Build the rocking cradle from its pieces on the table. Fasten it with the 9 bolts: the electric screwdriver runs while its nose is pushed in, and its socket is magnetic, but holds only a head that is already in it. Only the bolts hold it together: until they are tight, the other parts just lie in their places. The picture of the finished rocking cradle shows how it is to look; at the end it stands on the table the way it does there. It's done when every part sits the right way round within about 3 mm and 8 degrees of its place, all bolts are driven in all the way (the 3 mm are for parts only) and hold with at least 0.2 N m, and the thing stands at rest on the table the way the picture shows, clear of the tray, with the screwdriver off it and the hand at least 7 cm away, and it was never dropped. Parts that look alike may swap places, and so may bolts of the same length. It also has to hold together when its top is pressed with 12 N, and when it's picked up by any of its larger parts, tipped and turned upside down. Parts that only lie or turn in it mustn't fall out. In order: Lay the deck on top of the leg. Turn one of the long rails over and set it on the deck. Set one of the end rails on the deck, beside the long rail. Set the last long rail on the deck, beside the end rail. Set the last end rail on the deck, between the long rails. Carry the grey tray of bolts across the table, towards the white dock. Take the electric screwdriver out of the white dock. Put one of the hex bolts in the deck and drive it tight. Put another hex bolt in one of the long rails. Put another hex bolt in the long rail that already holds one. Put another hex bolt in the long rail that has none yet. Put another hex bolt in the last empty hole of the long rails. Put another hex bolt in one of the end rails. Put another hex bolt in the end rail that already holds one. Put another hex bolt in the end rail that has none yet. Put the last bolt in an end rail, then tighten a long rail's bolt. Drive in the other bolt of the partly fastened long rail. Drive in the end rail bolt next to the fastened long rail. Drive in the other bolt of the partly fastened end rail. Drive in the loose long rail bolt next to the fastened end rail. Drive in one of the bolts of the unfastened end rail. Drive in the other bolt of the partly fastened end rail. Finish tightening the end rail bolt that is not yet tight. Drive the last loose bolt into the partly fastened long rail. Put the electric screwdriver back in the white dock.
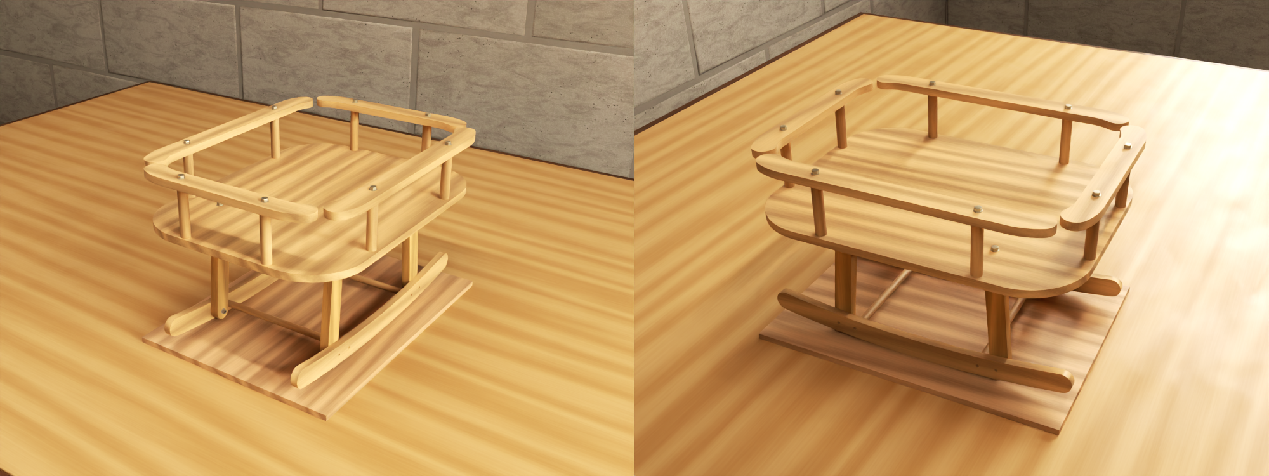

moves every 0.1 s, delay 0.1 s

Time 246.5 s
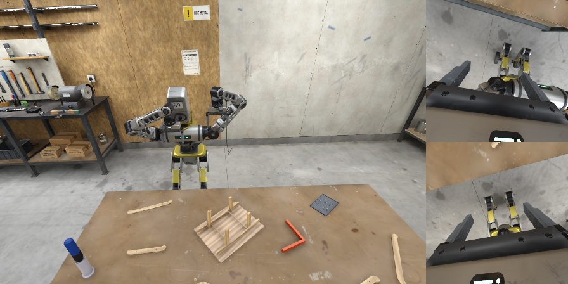C531 R435657517500600500400500499110e373635530 L504644546499600500400499499110e545623596

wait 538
R501500500 B500500504
R504500500500499500500 L502500503500499500500e499500505 B500500515
R509500500500497500500 L506500508500497500500e498500513 B500500528
R514500501500495500500 L509500512500495500500e496500520 B500500541
R516500501500495500500 L509500513500495500500e493500522 B500500552
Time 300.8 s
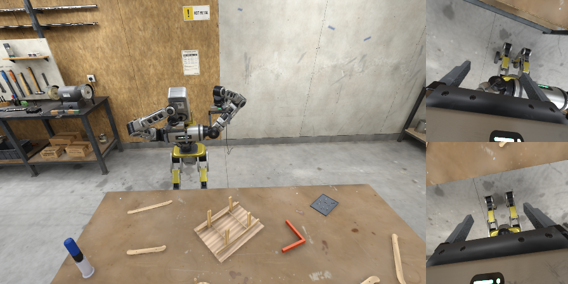C531 R443657517500600500401500490110e378635527 L509644552499600500401499490110e544624603

R515500502500495500500 L508500513500495500500e492500521 B500500561
R513500503500495500500 L506500512500495500500e491500518 B500500567
R511500503500496500500 L504500510500496500500e491500514 B500500572
R508500502 L503500507 B500500574
R504500501499499500500 L502500504500499499500e494499505 B500500573
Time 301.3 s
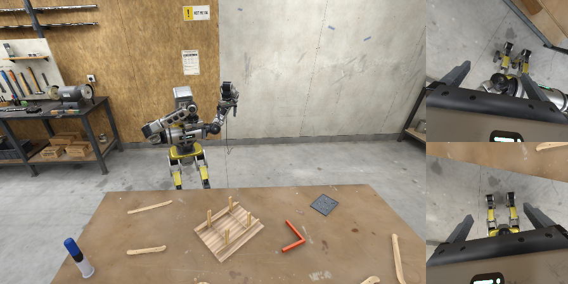C531 R471657523500600501410500457110e405635516 L522644578499600499410499457110e536624637

B500500569
R497500499 L499499498500500500500 B500500563
R495500497500502500500 L499499495500502500500e507500494 B500500556
R493500496501503500500 L499500491500503500500e512500491 B500500546
R491500494501504500500 L500500489500503500500e514500489 B500500534
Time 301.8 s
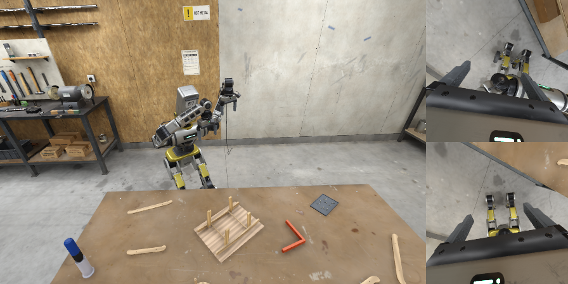C531 R489657532500600500422500438110e428635510 L525644598500600499422499438110e523624661

R489500491500505500500 L499500486500504500500e516500487 B500500521
R487500490500505500500 L499500484500505500500e516499485 B501500509
R487500491500505500500 L500500484500505500500 B508500501
R490500492500504500500 L500500487500504500500e509498489 B521500499
R495501494500502500500 L501501491500503500500 B536500499
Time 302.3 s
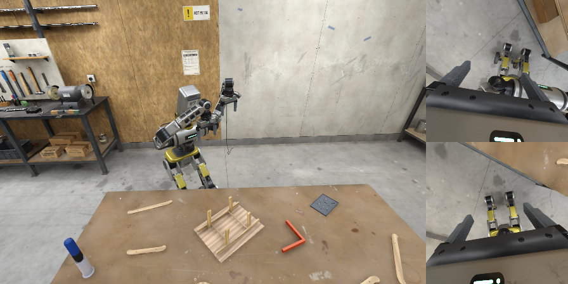C531 R487657529500600500420500440110e429635505 L526643593500600499420500440110e526623659

R499501496 L502501495e511503494 B547500500
B554500500
R500500500 B557500500
B555500500
B549500500
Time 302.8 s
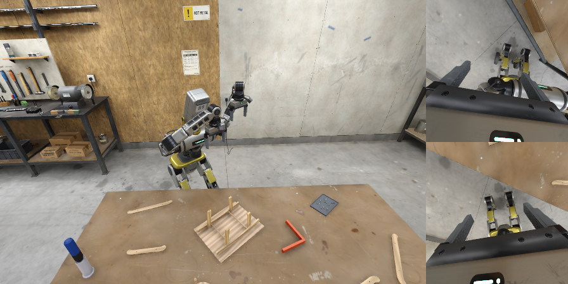C531 R503657505500600500419500441110e442635483 L543644569500600499419500441110e545624635

R500500501500501500500 L499500501 B538500499
B525500499
B510500501
R500499502500499500500 L499500503500500500500e496498502 B501500508
R504499505500498500500 L499500507500498500500 B498500521
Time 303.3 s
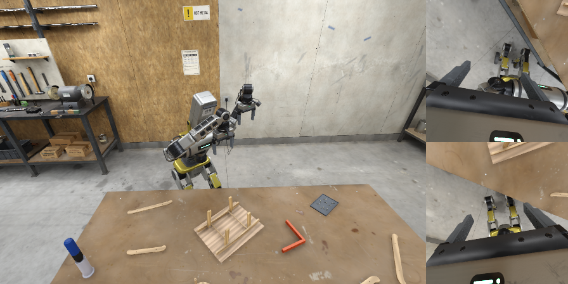C531 R512657493500600500419500442110e453635468 L551644557500600499419499441110e556624620

R510500507500496500500 L501500512500496500500e489501511 B499500536
R514501510500494500500 L501500517500495500500e482501515 B500500550
R513500512499494500500 L499499518500494500500e479500515 B501500560
R511499511499495499500 L498500515500495500500e480499512 B501500567
R508500508500496499500 L498500511500496500500e483499507 B501500568
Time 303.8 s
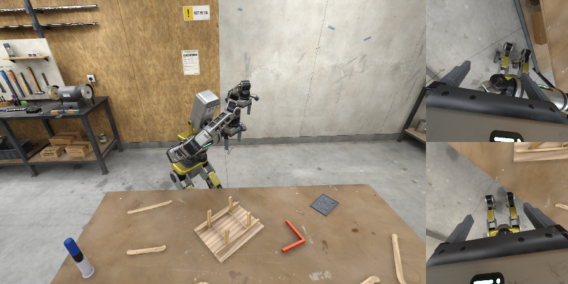C531 R529657508500600500437500422110e472635471 L550644580500600499437499422110e539624639

R503500505 L498500506 B500500566
R500500500 L500500500 B500500560
R497500496500501500500 L502500496500502500500e506499498 B500500550
R495500491500503500500 L504500491500503500500e514499496 B500500536
R493500487500505500500 L505500486501505500500e521499494 B500500521
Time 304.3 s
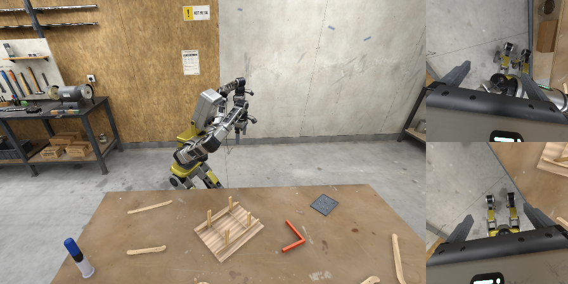C531 R540657524500600500457500410110e496635477 L545644599500600499457499410110e516624655

R492500484500506500500 L507500483501506500500e522498492
R492500484500506500500 L507500484500506500500e519498492
R493500488500505500500 L505500488499504500500
R496500494 L502500494500502500500e509500497
R498500498500501501500 L501500497500501500500e512504500
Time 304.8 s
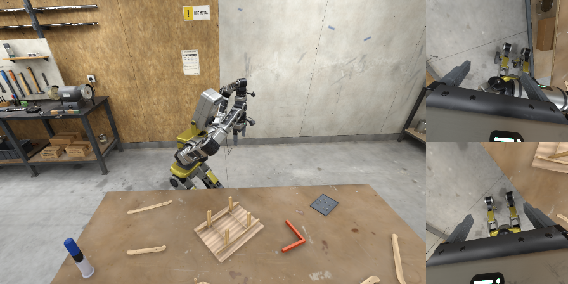C531 R537657519501600500450500413110e494635472 L547644593500600499451499413110e522623653

R500500500 L501500499
R501500501500500500500
hold
hold
hold
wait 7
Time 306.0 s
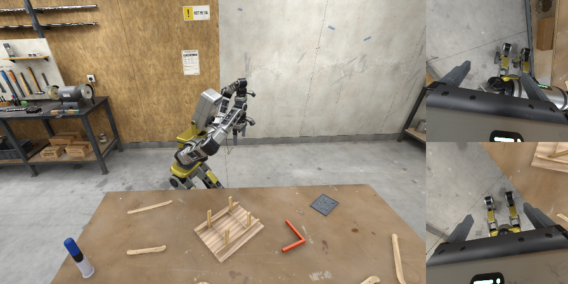C531 R537657519500600500450500413110e494635471 L547644593500600499450499413110e525623653

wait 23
R500501498
R498503494501502499500
R497506488503503497500e485500484
R496509479504505496500e474498477
R494511470504507495490e465498472
R493514462504508494500e459502469
